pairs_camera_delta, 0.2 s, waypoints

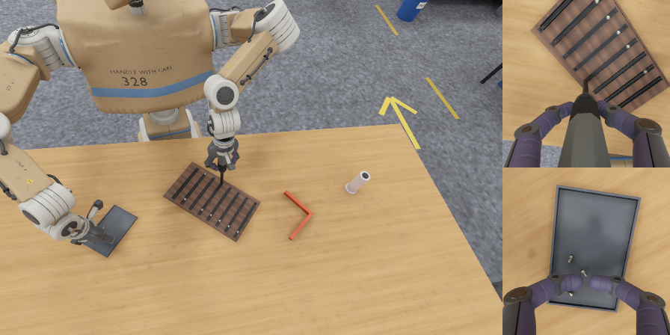R -472 219 808, -8 39 92, 93 36 -7, 6, tips 0 -11 130, 0 11 130. L -97 -4 839, -13 49 86, -92 27 -29, 22, tips 0 19 145, 0 -20 146. Base. Camera 1637, 12 -49 -86

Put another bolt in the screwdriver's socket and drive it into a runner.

R: position x=+0 y=+0 z=+0 grip=+1 thumb thumb_x=+0 thumb_y=+0 thumb_z=+0 index index_x=+0 index_y=+0 index_z=+0 | L: position x=-1 y=+4 z=+9 rotation rx=+0.2 ry=+0.0 rz=+0.1 grip=-15 thumb thumb_x=+0 thumb_y=-22 thumb_z=-9 index index_x=+0 index_y=+34 index_z=-17 | base forward=+0 left=+0 turn_left=+0.0
